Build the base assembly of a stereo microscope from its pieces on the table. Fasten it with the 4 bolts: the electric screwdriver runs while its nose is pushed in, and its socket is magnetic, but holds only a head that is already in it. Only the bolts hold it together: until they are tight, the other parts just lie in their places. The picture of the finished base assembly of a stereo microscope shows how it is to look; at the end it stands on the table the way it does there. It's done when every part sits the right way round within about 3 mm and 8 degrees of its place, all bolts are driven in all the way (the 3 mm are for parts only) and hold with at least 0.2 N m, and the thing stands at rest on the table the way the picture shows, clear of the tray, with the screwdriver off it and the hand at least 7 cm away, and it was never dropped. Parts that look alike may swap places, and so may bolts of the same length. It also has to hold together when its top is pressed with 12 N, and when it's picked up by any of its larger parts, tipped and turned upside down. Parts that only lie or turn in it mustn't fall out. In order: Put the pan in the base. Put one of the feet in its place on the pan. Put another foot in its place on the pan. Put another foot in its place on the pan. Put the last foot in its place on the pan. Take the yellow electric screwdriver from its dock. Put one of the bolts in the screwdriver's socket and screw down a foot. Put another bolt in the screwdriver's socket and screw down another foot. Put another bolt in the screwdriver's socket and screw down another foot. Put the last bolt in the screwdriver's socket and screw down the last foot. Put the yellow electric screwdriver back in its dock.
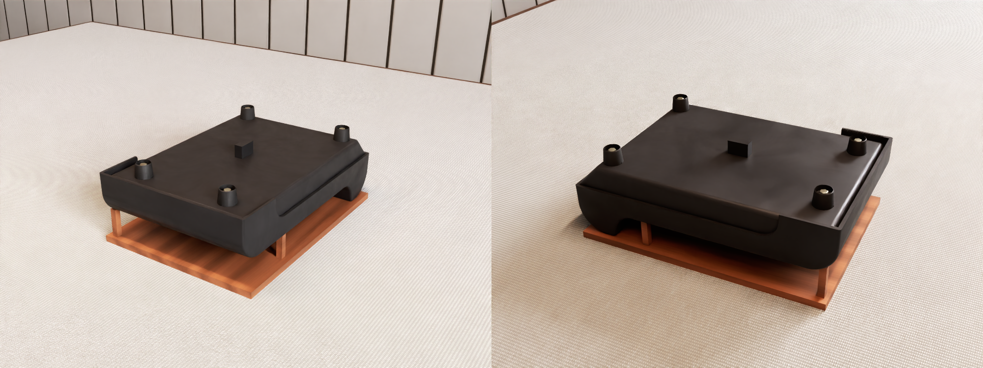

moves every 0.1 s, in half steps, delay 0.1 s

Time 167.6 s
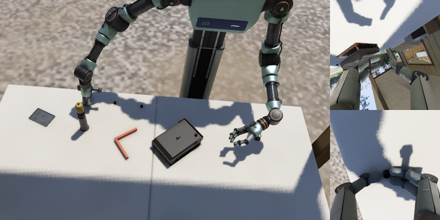C553 R422850517499600501497501400015t500484628i512516630m488516630e464743565 L612819444415530456526452416023t500521645i512481646m488481646e659772543

Rt500498501i500501501m500501501
Ri500501501m500501501
Rt500498501
Rt500502500i500499500m500499500
Rt500504499i500497499m500497499
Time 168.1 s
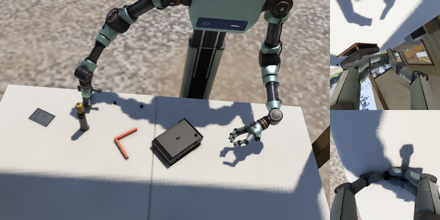C553 R422850517499600501497501400016t500483629i512516630m488516630e464744564 L612819444415530456526452416023t500521645i512481646m488481646e659772543

hold
Rt500503499i500497499m500497499
Rt500503499i500497499m500497499
Rt500501500i500499500m500499500
Rt500502500i500498500m500498500
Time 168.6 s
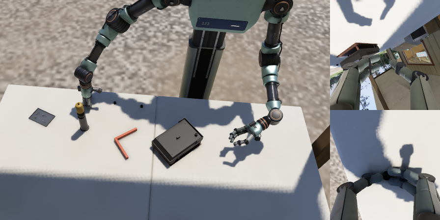C553 R422850517499600501497501400008t500488628i512513629m488513629e464744564 L612819444415530456526452416023t500521645i512481646m488481646e659772543

hold
Rt500502499i500498499m500498499
Rt500503499i500497499m500497499
hold
hold
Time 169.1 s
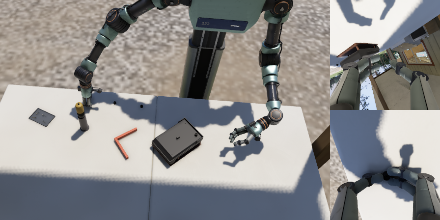C553 R422850517499600501497501400006t500489628i512512629m488512629e464744564 L612819444415530456526452416023t500521645i512481646m488481646e659772543

hold
Ri500497499
hold
hold
Rt500503499
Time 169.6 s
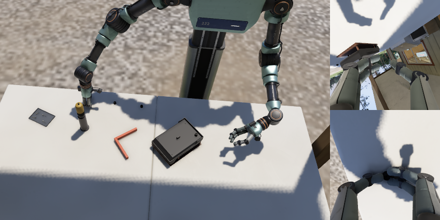C553 R422850517499600501497501400006t500489628i512512630m488511629e464743564 L612819444415530456526452416023t500521645i512481646m488481646e659772543

hold
Rm500498500
Ri500496499
hold
hold
Rm500498499
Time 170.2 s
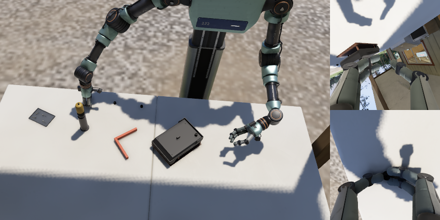C553 R422850517499600501497501400005t500489628i512512630m488511630e464743564 L612819444415530456526452416023t500521645i512481646m488481646e659772543

Rt500504498
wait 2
Ri500496498
hold
R501492503
R501482503
R511468492500498500500
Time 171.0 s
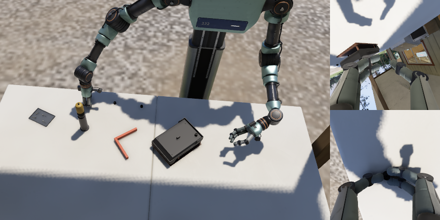C553 R422849517499600502497502400005t500489628i512512630m488511630e464743565 L612819444415530456526452416023t500521645i512481646m488481646e659772543

R528458478500496500500
R550454462500494500500
R570462452500492500500
R581470444500490500500
R584476439498488499500
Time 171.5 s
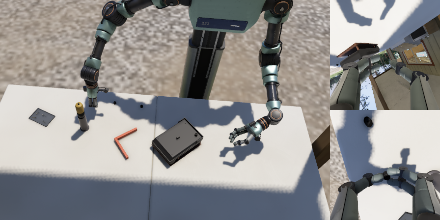C553 R434839507499600502502502400005t500489628i512512630m488511630e460737569 L612819444415530456526452416023t500521645i512481646m488481646e659772543

R583478436498488499500
R584480434500490500500
R586482433501490498500
R585484435501488498500m500498500
R585484435500488500500
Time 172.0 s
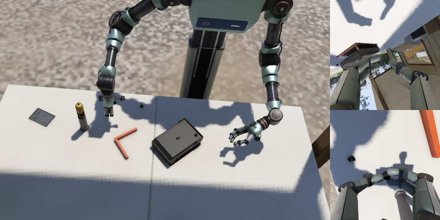C553 R456834489500600501513501401005t500489628i512512630m488511630e467747564 L612819444415530456526452416023t500521645i512481646m488481646e659772543

R585484437500490500500
R585484437498490499500i500495498
R583484436498488499500
R583486436500488500500
R584488439499490502500
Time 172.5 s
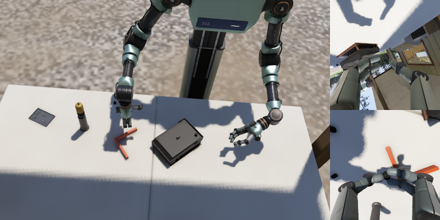C553 R481830469500600501524501403005t500489629i512512631m488511631e489764548 L612819444415530456526452416023t500521645i512481646m488481646e659772543

R585486437499488502500
R584486439500488500500
R584488439500490500500
R580488441500490500500
R583486440500488500500
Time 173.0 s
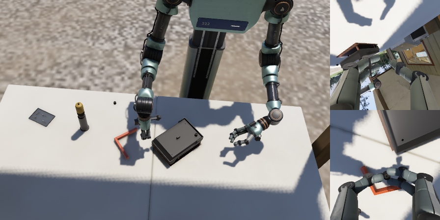C553 R502828454499600501533501406005t500489629i512512631m488511631e507768535 L612819444415530456526452416023t500521645i512481646m488481646e659772543

R586486438498488499500
R587486436498488499500
R579490439499490502500
R573490442499490502500
R565490449498490499500
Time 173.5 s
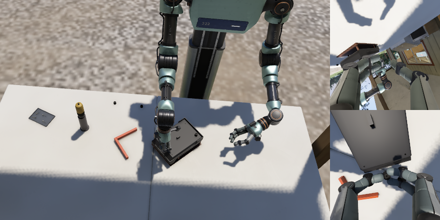C553 R525825436499600501543501410005t500489629i512512631m488511631e526764517 L612819444415530456526452416023t500521645i512481646m488481646e659772544

R546496465498494499500
R525506481
R507508495500498500500
Rm500497498
R499498502498500499500
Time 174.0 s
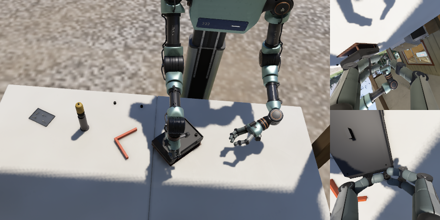C553 R534826429499600501547501412005t500489629i512512631m488511631e532758508 L612819444415530456526452416023t500521645i512481646m488481646e659772544

Ri500495497
Rm500498499
hold
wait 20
Rt500503499
hold
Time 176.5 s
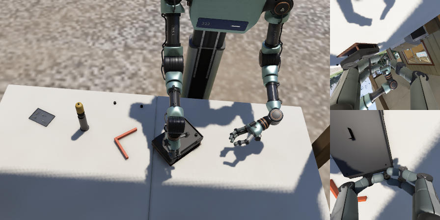C553 R534826429499600500547501412005t500489629i512512631m488511630e532758509 L612819444415530456526452416023t500521645i512481646m488481646e659772544

hold
hold
Rt500503498
hold
hold
hold
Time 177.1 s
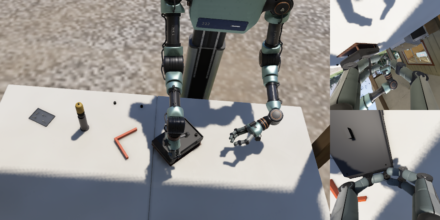C553 R534826429499600500547501412005t500489629i512511630m488511630e532758509 L612819444415530456526452416023t500521645i512481646m488481646e659772544

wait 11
R501500503
R503502504i500495496
R505506504499500497500
R505506504
R504506506i500495497
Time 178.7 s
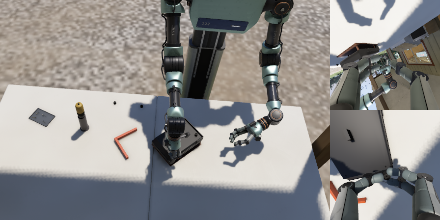C553 R534827429500600500547500412005t500489629i512511630m488511630e532759509 L612819444415530456526452416023t500521645i512481646m488481646e659772544

R505506507
R506508505499500497500
R506508505
R504508506498500499500
R504506506498500499500
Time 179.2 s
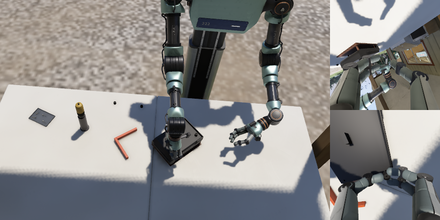C553 R536829430501600499547499412005t500489629i512511630m488511630e533759510 L612819444415530456526452416023t500521645i512481646m488481646e659772544

R503508504
R501508503
R497508501
R496506500
R496504500
